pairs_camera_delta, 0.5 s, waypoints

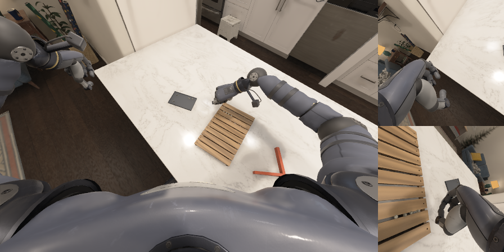R 163 -125 689, -6 20 98, -98 18 -9, 0, tips 19 41 105, 19 54 107, 7 45 63, -10 43 56, -22 42 51. L -341 -157 447, 0 47 89, 23 86 -45, 18, tips 17 -24 106, 17 -70 108, 6 -44 74, -10 -40 66, -22 -39 59. Base. Camera 596, 0 -47 -89

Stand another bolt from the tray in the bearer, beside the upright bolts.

R: position x=+63 y=+49 z=-23 rotation rx=+9.1 ry=-19.8 rz=-27.2 thumb thumb_x=+1 thumb_y=+5 thumb_z=-3 index index_x=+1 index_y=-4 index_z=-2 middle middle_x=+0 middle_y=+0 middle_z=+0 ring ring_x=+0 ring_y=+0 ring_z=+0 little little_x=+1 little_y=-1 little_z=+0 | L: position x=+0 y=+0 z=+0 rotation rx=+0.0 ry=+0.0 rz=-0.1 grip=-1 thumb thumb_x=+0 thumb_y=+0 thumb_z=+0 index index_x=+0 index_y=+0 index_z=+0 middle middle_x=+0 middle_y=+0 middle_z=+0 ring ring_x=+0 ring_y=+0 ring_z=-1 little little_x=+0 little_y=+0 little_z=+0 | base forward=+0 left=+0 turn_left=+0.0
